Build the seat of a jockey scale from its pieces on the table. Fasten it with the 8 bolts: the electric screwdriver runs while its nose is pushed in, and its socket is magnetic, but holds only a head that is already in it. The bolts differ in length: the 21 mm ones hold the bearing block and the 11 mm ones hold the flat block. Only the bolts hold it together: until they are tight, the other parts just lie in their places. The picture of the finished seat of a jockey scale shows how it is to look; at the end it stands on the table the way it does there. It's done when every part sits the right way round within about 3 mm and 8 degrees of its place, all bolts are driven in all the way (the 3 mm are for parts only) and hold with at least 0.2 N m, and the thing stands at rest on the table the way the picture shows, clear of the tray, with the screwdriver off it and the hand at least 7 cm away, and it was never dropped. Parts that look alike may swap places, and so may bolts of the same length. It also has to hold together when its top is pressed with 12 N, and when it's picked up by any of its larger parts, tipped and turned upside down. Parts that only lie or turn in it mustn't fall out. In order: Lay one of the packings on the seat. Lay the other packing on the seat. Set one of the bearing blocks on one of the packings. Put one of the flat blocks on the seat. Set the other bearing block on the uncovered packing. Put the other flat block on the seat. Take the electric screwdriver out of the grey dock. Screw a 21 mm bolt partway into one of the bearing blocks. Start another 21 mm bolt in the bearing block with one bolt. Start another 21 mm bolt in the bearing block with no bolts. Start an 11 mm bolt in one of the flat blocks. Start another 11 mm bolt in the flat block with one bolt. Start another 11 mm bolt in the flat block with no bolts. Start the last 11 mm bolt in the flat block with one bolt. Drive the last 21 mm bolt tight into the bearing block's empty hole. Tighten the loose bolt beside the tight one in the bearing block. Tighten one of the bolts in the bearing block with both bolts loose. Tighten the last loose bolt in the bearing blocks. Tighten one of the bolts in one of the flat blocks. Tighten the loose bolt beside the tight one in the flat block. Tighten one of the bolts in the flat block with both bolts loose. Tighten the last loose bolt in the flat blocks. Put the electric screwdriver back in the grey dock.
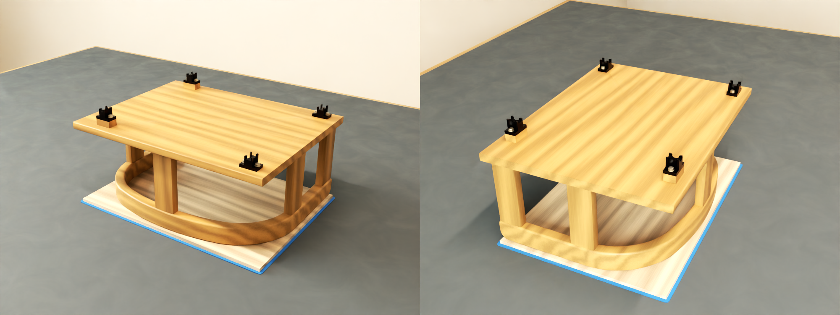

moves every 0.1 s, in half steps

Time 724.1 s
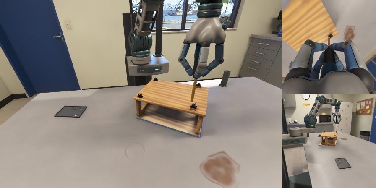C530 R543536352500600500475500403018t500482655i519500655m500518655r481500655e511469417

hold
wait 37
R494498502
R488498503500502500500
R468498511500506500500
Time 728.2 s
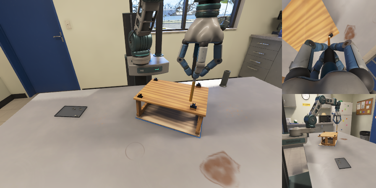C530 R541537353500600500474500404018t500482655i519500655m500518655r481500655e510469417

R443498520500512500500
R419498528500516500500
R405498532500518500500
R404498535500518500500
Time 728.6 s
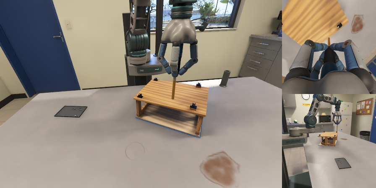C530 R524537359500600499462499408018t500482655i519500655m500518655r481500655e500464425

R406498534502518499500
R406498534502520499500
R404498535500520500500
R402496535501520502500
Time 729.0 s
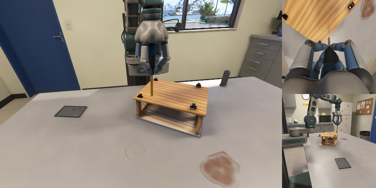C530 R503537366500600499449499414018t500482655i519500655m500518655r481500655e488460435

R402494535502524501500
R403494533502534499500
R401494531500542500500
R401496533501548502500
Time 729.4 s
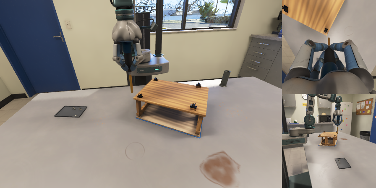C530 R481536374500600499428500431018t500482655i519500655m500518655r481500655e480458444

R405500532501554502500
R405502532500556500500
R401502533500556500500
R402500535502556501500
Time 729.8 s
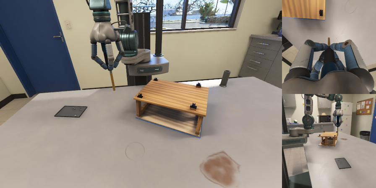C530 R460537381500600499406500467018t500482655i519500655m500518655r481500655e475458451

R404498536502556501500e474500518
R404500536500556500500
R402502537500554500500
R408516533501550502500
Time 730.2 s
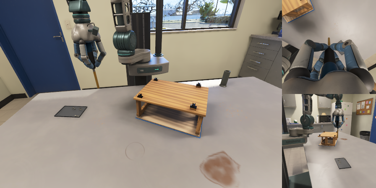C530 R439538389500600500400500508018t500482655i519500655m500518655r481500655e469458453

R413532532501548502500
R415548531500546500500
R419556528500544500500
R422558525499542502500
